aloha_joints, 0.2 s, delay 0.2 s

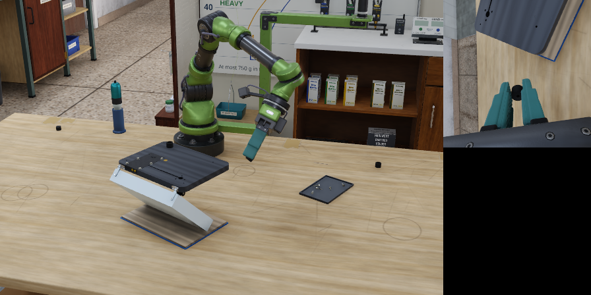R joints -29 35 26 77 -81 91 -54, 451 274 210, 49 -36 -79, -87 -16 -47, 18. Camera 1824 575 840, -88 -24 -40, -26 97 -1
[-0.504, 0.605, 0.454, 1.351, -1.413, 1.585, -0.937, 0.19]

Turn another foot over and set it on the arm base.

[-0.576, 0.469, 0.307, 1.693, -1.675, 1.635, -1.090, 0.01]
